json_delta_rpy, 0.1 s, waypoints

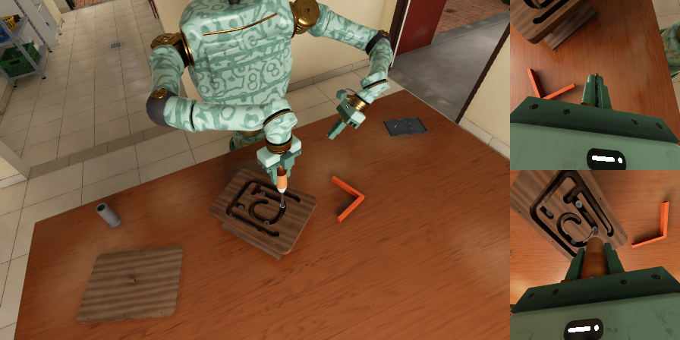R 545 -75 225, 0 -1 -100, -20 98 -1, 34. L 403 185 156, -2 -65 -76, -94 27 -20, 2. Base. Camera 1014 -264 840, -64 16 -75, 37 92 -11

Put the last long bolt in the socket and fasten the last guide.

{"right": {"position": {"x": 0.5, "y": 0.3, "z": -3.3}, "rotation": {"roll": 1.0, "pitch": 0.2, "yaw": -0.3}, "grip": 0.22}, "left": {"position": {"x": 11.4, "y": -77.0, "z": 6.4}, "rotation": {"roll": -10.6, "pitch": 9.0, "yaw": 7.7}, "grip": 0.04}}
